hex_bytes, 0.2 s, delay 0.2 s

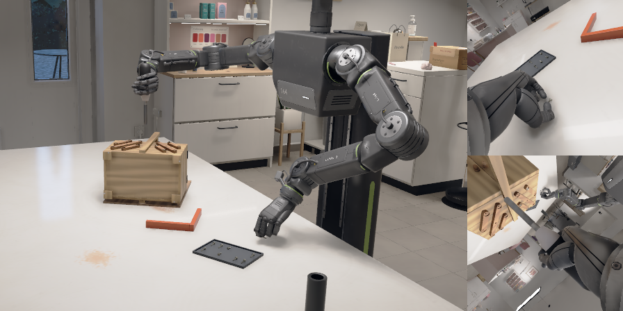R -290 298 1851, -53 17 -83, 84 22 -49, 0, tips 14 41 101, 18 46 104, 4 29 99, -11 39 103, -22 38 90. L 106 615 1487, -16 97 15, 68 0 73, 3, tips 15 -28 90, 15 -51 92, 5 -36 63, -8 -34 56, -18 -33 50. Base. Camera 622, 1 26 97, 100 -4 0

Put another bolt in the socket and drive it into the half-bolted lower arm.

800800800800800800FFF8008008008008008008008008008008008007F18028027F980281A800800800F68800800800800800800800800800800800800800800800800800800
